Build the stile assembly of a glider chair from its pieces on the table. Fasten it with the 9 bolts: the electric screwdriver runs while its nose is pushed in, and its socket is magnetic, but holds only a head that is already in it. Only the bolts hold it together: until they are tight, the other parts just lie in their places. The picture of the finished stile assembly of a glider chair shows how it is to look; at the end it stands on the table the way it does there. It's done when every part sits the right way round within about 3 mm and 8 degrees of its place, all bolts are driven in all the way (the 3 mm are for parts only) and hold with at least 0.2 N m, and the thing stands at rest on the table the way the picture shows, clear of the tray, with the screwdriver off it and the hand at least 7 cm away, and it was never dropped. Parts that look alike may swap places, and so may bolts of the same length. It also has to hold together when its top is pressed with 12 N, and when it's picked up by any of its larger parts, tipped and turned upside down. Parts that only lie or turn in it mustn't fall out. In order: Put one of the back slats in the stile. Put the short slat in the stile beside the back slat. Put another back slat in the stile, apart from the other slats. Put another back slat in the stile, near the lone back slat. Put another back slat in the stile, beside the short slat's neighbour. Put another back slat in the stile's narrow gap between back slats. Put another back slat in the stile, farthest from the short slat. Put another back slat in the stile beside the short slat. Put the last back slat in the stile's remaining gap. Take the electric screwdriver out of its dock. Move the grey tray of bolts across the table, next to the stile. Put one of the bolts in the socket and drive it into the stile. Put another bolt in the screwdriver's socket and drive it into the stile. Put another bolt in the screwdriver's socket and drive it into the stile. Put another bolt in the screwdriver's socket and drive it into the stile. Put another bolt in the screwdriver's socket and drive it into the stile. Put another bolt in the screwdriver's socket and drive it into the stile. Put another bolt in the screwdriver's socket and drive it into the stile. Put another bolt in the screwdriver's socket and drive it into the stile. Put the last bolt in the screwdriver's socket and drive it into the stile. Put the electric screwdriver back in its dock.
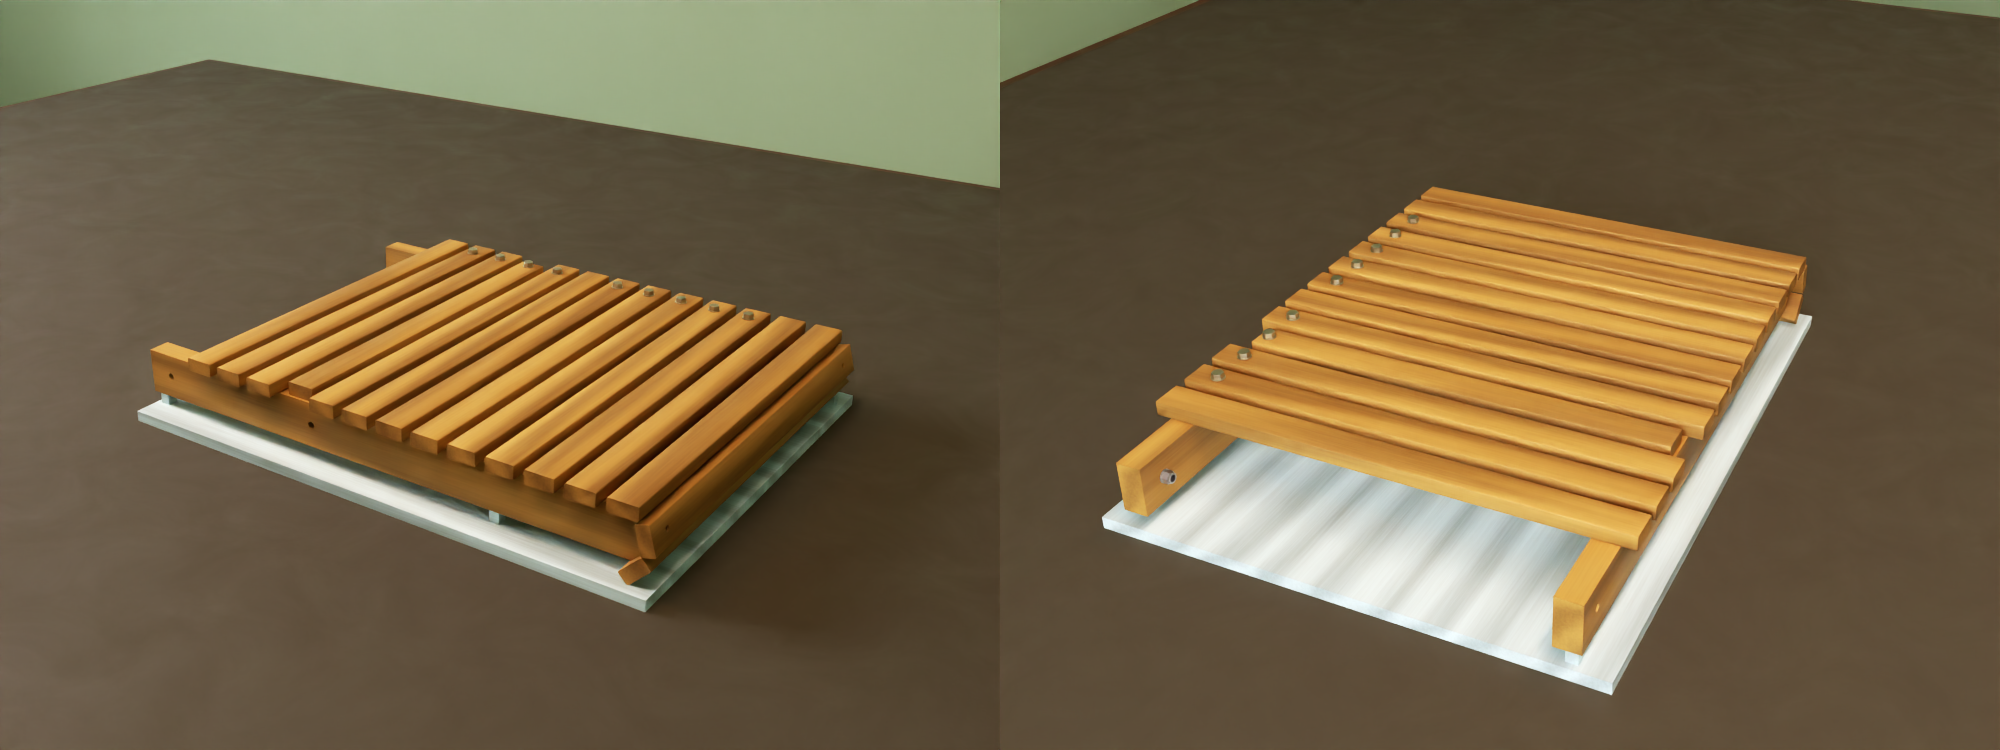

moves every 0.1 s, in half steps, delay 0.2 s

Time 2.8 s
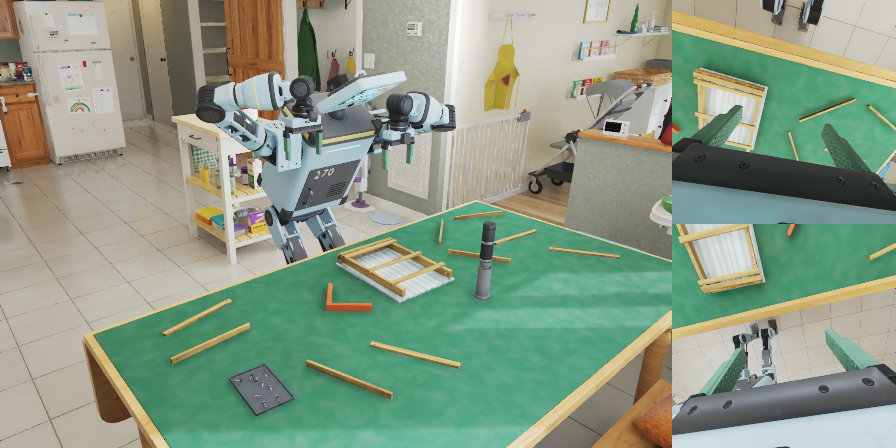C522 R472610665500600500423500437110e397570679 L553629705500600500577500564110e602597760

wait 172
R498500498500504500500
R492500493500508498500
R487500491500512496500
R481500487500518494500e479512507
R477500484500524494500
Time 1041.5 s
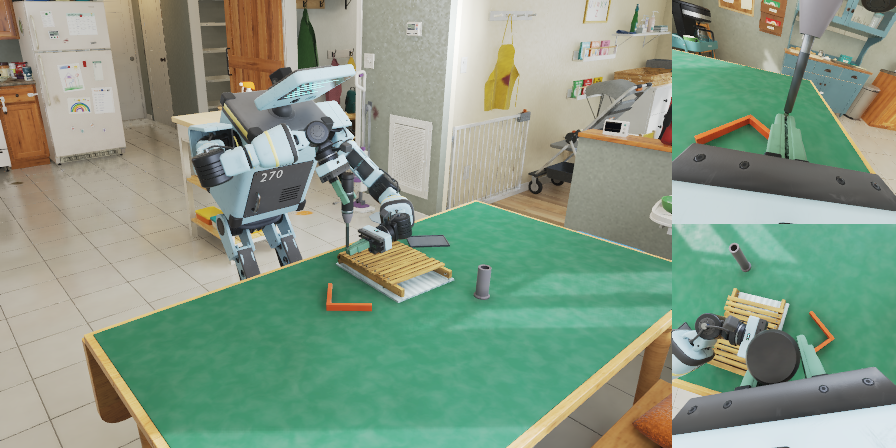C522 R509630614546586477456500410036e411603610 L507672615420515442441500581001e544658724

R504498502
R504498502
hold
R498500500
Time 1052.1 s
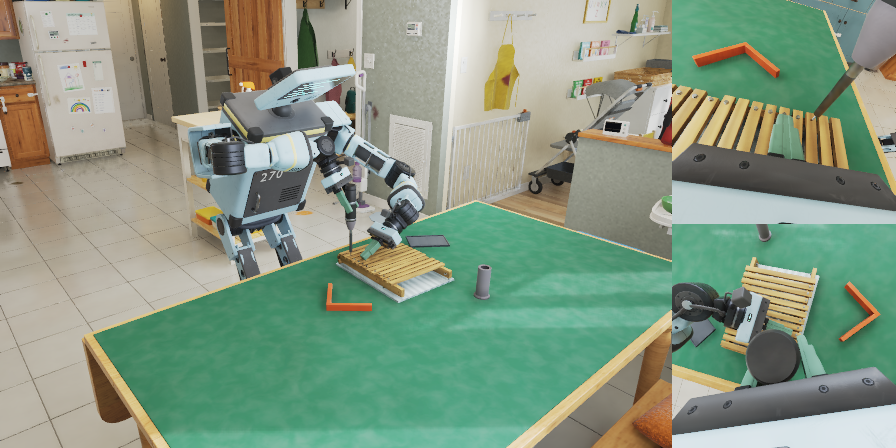C522 R512649645547585477456501410036e422597614 L520689640432553450441500581000e560650743

hold
hold
hold
hold
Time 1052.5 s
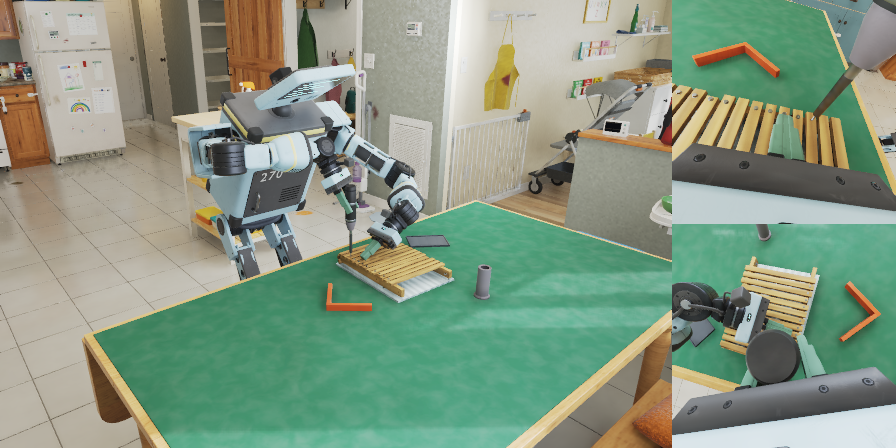C522 R512649645547585477456501410036e422598614 L520689640432553450441500581000e560650744

hold
hold
hold
hold
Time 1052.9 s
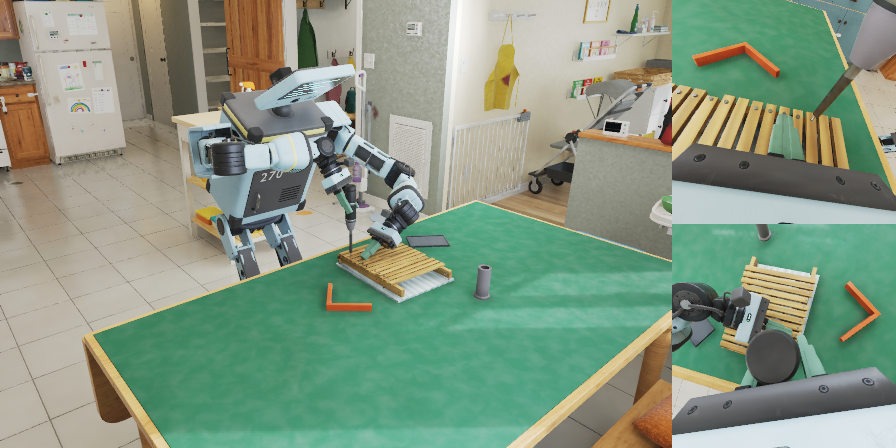C522 R512649645547585477456501410036e422598614 L520689640432553450441500581000e560650744

hold
hold
hold
R498500500
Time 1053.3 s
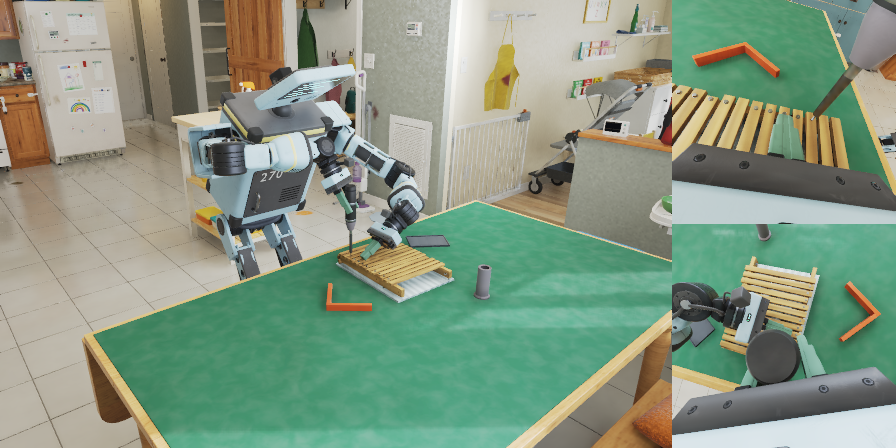C522 R512649645547585477456501410036e422598614 L520689640432553450441500581000e560650744

R498500498
R498500498
R500500500
hold
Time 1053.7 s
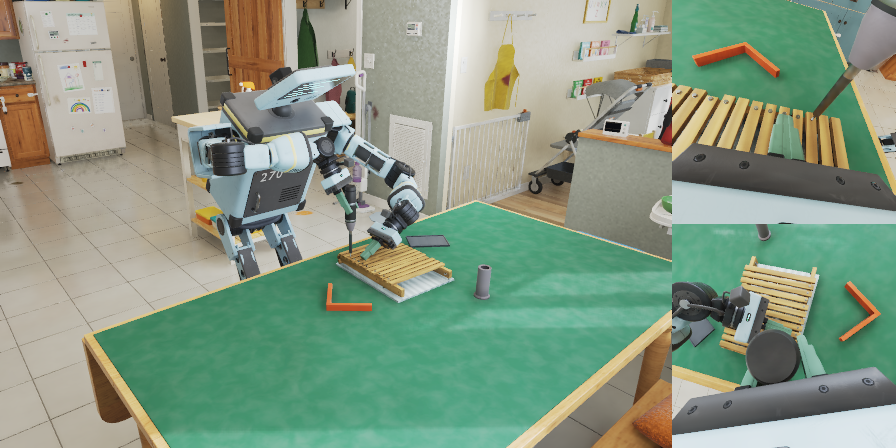C522 R512649645547585477456501410036e422598614 L520689640432553450441500581000e560650744

hold
R498498500
R496500500
R498500498
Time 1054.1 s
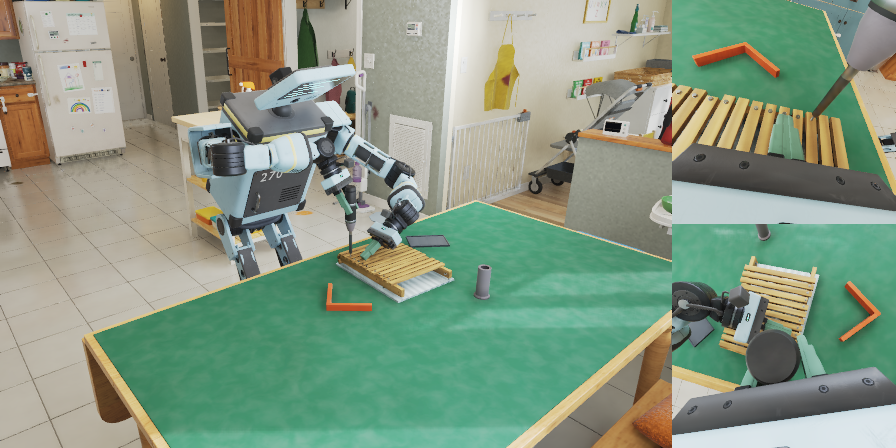C522 R512650645547585477456501410036e422598614 L520689640432553450441500581000e560650744

hold
R502498498
R504498500
R502500502
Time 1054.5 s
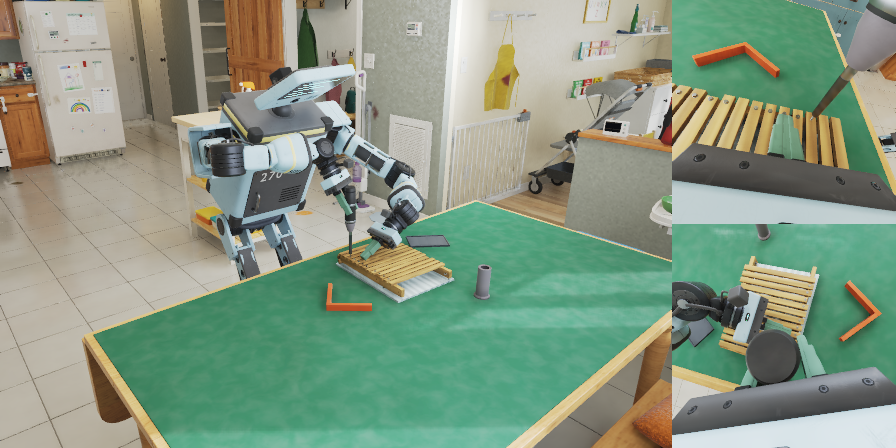C522 R511650644547585478456501410036e422598614 L520689640432553450441500581000e560650744

R500500504
hold
R498498504
R498498502
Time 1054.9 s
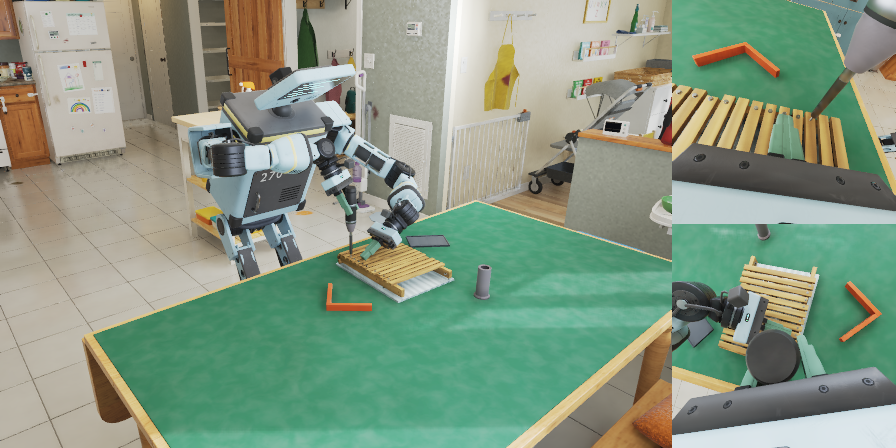C522 R512650645547585477456500410036e422598614 L520689640432553450441500581000e560650744

R500498498
R500500496
hold
R500500500
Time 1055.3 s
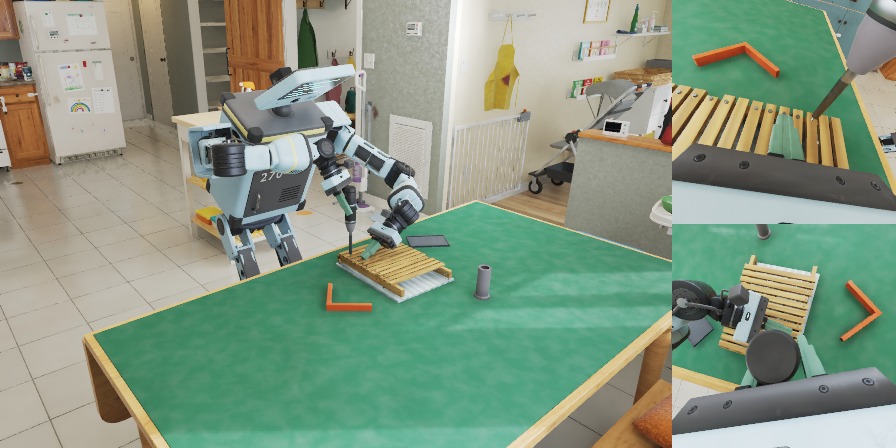C522 R512650645547585477456501410036e422598614 L520689640432553450441500581000e560650744

R500500500
R500500500
hold
R500500500
